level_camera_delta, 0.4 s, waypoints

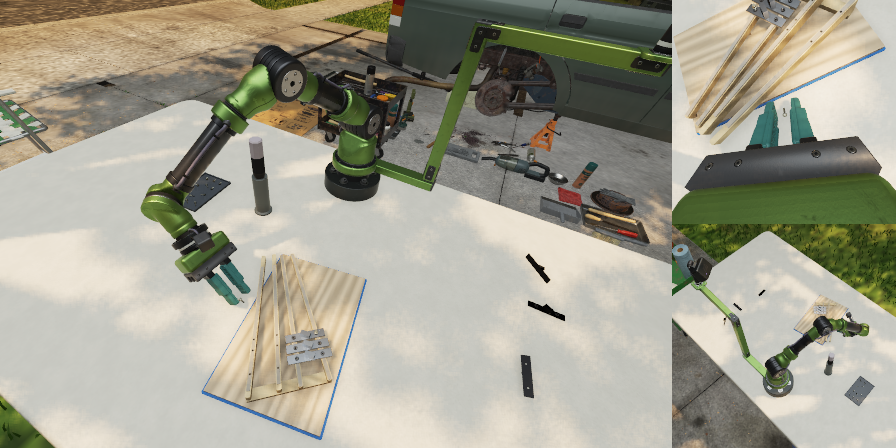R -155 536 338, 58 74 -35, -54 1 -84, 21. Camera 562, 6 69 72, 100 -8 0

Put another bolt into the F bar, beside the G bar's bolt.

R495500502472499459500
